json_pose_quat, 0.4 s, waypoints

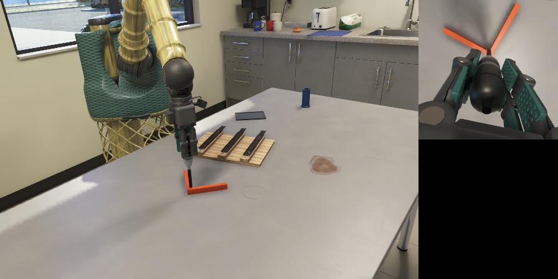R 448 -839 924, 1 2 -100, 50 -87 -2, 33. Base. Camera 678 -1735 1374, -16 89 -42, 99 15 -6
{"arm": {"position": [0.448, -0.839, 0.924], "rotation": [0.011, -0.967, -0.256, -0.008], "gripper": 0.033}, "base": [0.000, 0.000, 0.000]}

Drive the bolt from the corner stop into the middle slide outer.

{"arm": {"position": [0.449, -0.838, 0.927], "rotation": [0.010, -0.967, -0.256, -0.008], "gripper": 0.023}}
